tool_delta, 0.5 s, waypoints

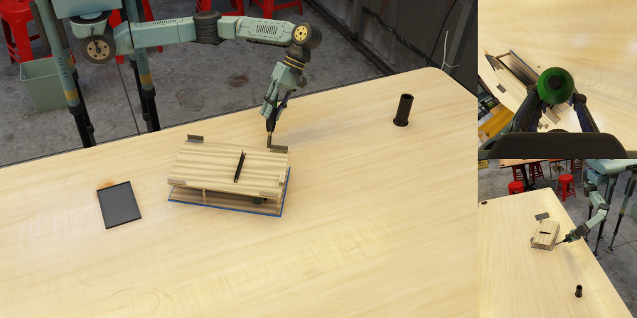R 76 862 1128, -42 83 -38, 82 52 25, 30. Base. Camera 1713, -2 68 73, 100 3 0

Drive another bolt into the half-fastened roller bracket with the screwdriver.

R497499507504498494471
